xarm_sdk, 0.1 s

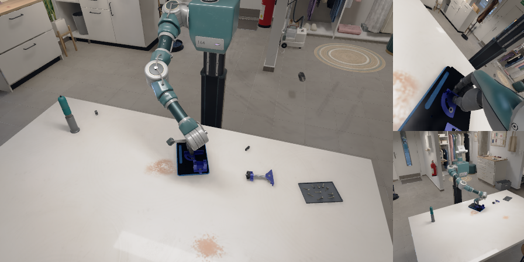R 448 36 35, -6 -1 -100, -92 -39 6, 0, tips 15 41 124, 24 54 125, 6 54 125, -11 43 56, -21 42 51. Base. Camera 1220 302 886, -71 -22 -66, -30 95 0
arm.set_servo_cartesian([447.7, 36.0, 34.8, 176.4, 0.6, -67.0])
arm.set_gripper_position(0)
arm.move_thumb(14.8, 40.7, 124.0)
arm.move_index(23.9, 53.8, 125.2)
arm.move_middle(6.3, 53.7, 124.7)
arm.move_ring(-10.7, 42.9, 55.7)
arm.move_little(-21.3, 41.5, 51.0)
base.move(0.0, 0.0, 0.0)

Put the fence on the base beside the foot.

arm.set_servo_cartesian([447.6, 36.1, 34.9, 176.4, 0.6, -67.0])
arm.set_gripper_position(47)
arm.move_thumb(14.8, 35.7, 124.0)
arm.move_index(23.9, 58.4, 125.2)
arm.move_middle(6.3, 58.3, 124.7)
arm.move_ring(-10.7, 42.4, 56.6)
arm.move_little(-20.9, 40.7, 51.6)
